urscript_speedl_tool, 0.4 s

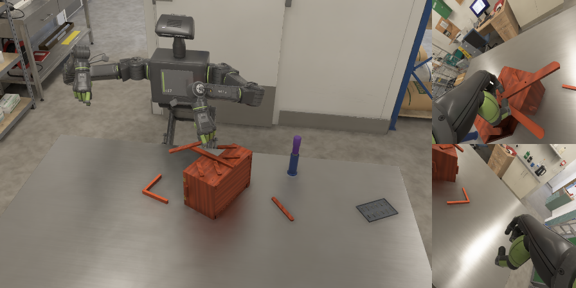R -546 1012 1644, 0 100 0, 13 0 -99, 19, tips 17 23 106, 17 70 108, 6 44 74, -10 40 66, -22 39 60. L -43 1067 1420, 2 100 0, -34 1 94, 5, tips 17 -33 106, 18 -60 107, 7 -45 63, -10 -43 56, -22 -42 51. Base. Camera 2090, 1 60 80, 100 -1 0

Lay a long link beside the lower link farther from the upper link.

speedl(in_tool([0.001, 0.000, -0.001, 0.00, 0.00, 0.00]), a=5) # right
rq_move(205) # right
set_thumb([0.000, 0.000, 0.000]) # right
set_index([0.000, 0.000, 0.000]) # right
set_middle([0.000, 0.000, 0.000]) # right
set_ring([0.000, 0.000, 0.000]) # right
set_little([0.000, 0.000, 0.000]) # right
speedl(in_tool([-0.240, -0.016, 0.027, 0.01, -0.01, 0.35]), a=5) # left
rq_move(255) # left
set_thumb([0.000, 0.000, 0.000]) # left
set_index([0.000, 0.000, 0.000]) # left
set_middle([0.000, 0.000, 0.000]) # left
set_ring([0.000, 0.000, 0.000]) # left
set_little([0.000, 0.000, 0.000]) # left
set_base([0.000, 0.000, 0.000])
